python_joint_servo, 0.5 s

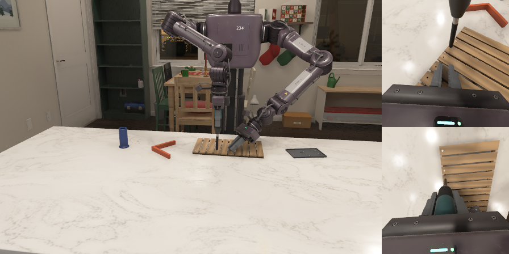R joints 98 9 -120 79 -64 13 71, 516 -38 912, 0 0 -100, -100 0 0, 33. L joints 57 41 -108 90 0 -4 -119, 490 25 789, 39 -67 -63, -87 -50 0, 12. Torso joints 780. Base. Camera 1741 43 1273, -94 -15 -30, -16 99 0
right.servo_j([1.718, 0.165, -2.090, 1.385, -1.109, 0.231, 1.237])
right.gripper.move(0.033)
left.servo_j([0.998, 0.723, -1.889, 1.579, -0.004, -0.065, -2.077])
left.gripper.move(0.012)
torso.move(0.780)
base.move(0.000, 0.000, 0.000)

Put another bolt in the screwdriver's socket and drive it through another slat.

right.servo_j([1.718, 0.157, -2.087, 1.376, -1.110, 0.233, 1.236])
right.gripper.move(0.000)
left.servo_j([0.995, 0.719, -1.892, 1.574, -0.009, -0.066, -2.077])
